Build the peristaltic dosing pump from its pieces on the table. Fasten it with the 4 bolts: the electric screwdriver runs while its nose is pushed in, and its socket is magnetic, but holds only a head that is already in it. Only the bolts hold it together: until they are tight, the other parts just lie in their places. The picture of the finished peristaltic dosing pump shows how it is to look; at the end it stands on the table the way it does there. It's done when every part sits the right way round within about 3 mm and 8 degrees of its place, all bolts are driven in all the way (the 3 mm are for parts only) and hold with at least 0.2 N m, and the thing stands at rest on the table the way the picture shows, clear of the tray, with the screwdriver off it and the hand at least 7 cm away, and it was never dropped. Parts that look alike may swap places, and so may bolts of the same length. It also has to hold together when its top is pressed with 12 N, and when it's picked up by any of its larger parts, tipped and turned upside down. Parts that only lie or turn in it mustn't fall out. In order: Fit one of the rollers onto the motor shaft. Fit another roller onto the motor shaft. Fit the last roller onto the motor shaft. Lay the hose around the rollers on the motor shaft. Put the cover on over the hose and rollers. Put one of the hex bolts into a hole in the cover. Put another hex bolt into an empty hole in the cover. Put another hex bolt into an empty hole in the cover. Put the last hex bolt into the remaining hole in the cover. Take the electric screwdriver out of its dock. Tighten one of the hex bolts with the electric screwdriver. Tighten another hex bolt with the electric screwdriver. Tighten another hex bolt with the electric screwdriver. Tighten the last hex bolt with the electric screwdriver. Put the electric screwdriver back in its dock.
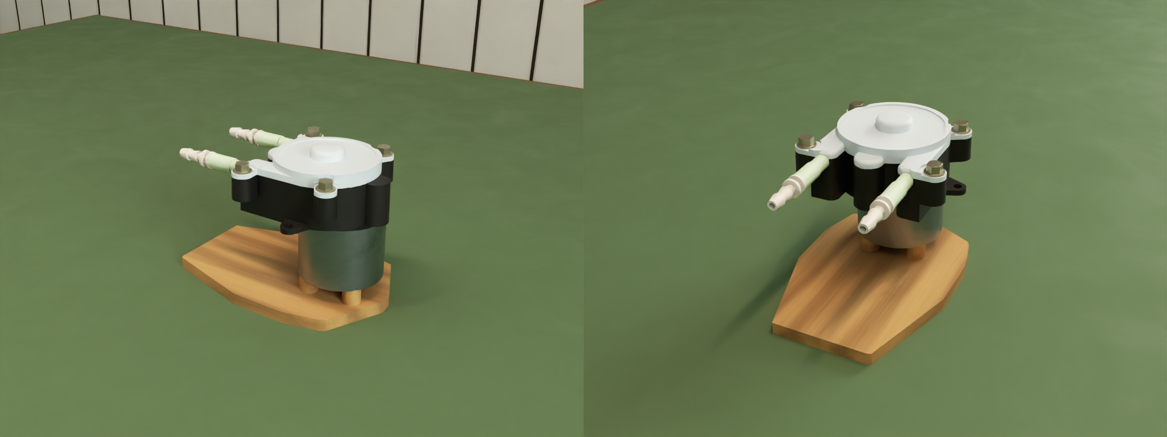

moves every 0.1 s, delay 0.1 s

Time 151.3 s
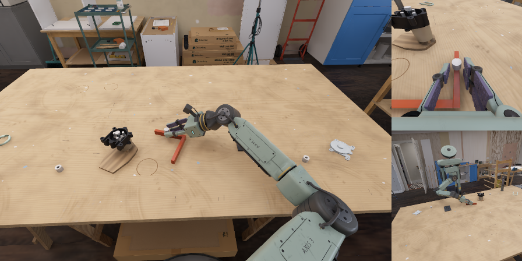C543 R476630387417551523527500596029e572608295

R500497500496500487500
R500496500495500481500
R499496500494499477500
R499496500492499475500
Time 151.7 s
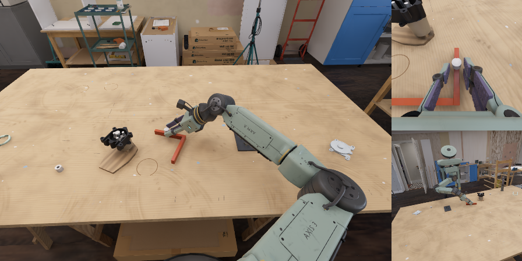C543 R476629387433571519527500596029e571590303

R498495501492500474500
R497495501493501474500
R497495500493501474500
R497495501492502475500
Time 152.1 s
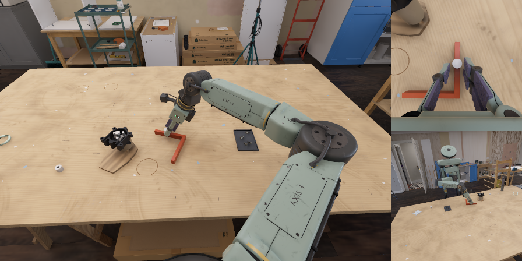C543 R474627387460591511527500596029e562573312

R496496501492506477500
R496497501493509479500
R497498501495508484500
R498498500496506489500
